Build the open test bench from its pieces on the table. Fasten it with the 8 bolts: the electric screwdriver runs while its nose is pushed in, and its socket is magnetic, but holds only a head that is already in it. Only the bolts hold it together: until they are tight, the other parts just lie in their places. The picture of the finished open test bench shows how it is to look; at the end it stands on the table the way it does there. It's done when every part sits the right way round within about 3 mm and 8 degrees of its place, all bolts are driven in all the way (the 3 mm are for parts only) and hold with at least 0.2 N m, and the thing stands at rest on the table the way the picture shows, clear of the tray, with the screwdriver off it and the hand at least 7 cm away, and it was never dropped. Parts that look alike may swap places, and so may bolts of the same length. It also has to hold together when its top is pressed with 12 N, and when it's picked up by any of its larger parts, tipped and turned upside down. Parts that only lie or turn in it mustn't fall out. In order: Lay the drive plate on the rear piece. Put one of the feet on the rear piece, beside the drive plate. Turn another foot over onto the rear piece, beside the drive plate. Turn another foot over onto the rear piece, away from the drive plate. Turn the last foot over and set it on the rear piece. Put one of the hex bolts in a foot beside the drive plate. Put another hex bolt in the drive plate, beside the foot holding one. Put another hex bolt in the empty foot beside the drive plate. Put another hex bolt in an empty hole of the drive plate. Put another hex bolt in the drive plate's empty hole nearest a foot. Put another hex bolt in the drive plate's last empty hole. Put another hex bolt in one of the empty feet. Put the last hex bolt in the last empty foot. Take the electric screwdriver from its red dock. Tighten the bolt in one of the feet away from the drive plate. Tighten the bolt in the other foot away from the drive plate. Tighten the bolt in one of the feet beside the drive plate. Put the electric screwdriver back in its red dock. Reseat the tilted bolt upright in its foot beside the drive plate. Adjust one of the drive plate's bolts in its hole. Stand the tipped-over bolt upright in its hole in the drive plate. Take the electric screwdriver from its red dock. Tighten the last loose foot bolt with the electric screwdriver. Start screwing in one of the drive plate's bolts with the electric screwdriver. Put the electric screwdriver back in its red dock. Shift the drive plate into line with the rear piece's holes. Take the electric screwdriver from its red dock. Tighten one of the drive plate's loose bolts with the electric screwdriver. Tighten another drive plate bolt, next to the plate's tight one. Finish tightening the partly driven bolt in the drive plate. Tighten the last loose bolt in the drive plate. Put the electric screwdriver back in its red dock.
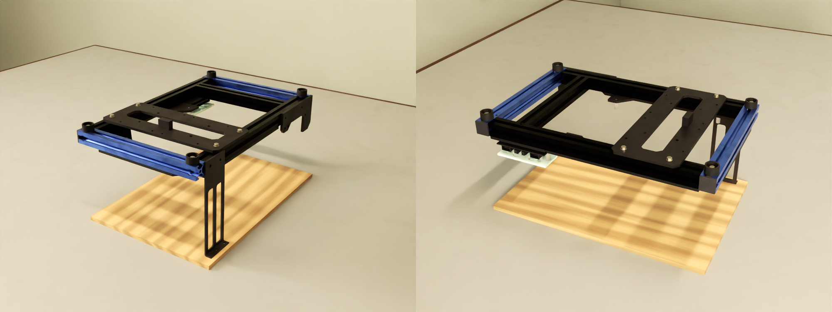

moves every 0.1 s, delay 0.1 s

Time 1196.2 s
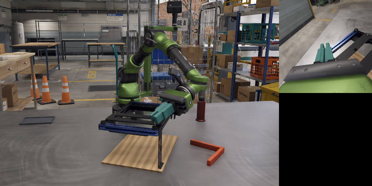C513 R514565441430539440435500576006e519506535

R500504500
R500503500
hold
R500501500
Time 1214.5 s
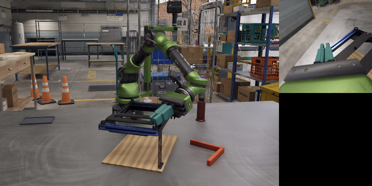C513 R513566442430538440435500576006e519507535

R500499500
R500495499
R500490497
R504492494
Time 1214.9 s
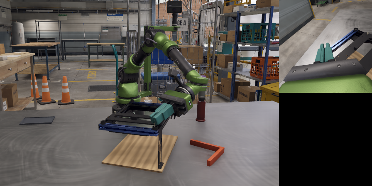C513 R514565442430539440435500576006e519506535

R508495491
R509497491
R507497491e501508494
R505499492
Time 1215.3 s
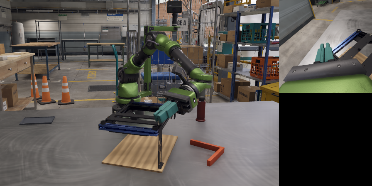C513 R517563438430539440435500576006e520509534

R504499494
R503500497
R502501499
R501501499
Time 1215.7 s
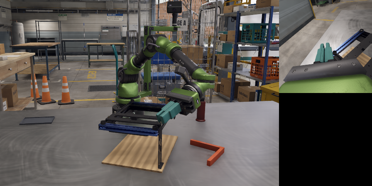C513 R518562436430539440435500576006e521511532

hold
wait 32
R500500501
R498500502
R497501503
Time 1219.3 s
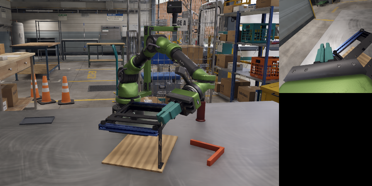C513 R518563436430539440435500576006e521512532

R496502503
R495502505
R494502507
R493503508
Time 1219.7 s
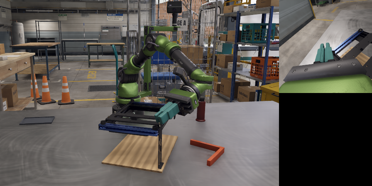C513 R517563438430539440435500576006e520510533

R493503508
R495504506
R498504503
R499505501
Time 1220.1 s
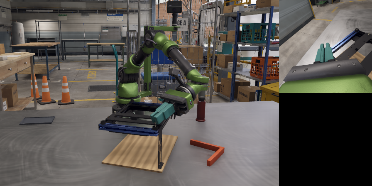C513 R514565441430539440435500576006e519507535

R500504500
hold
hold
hold
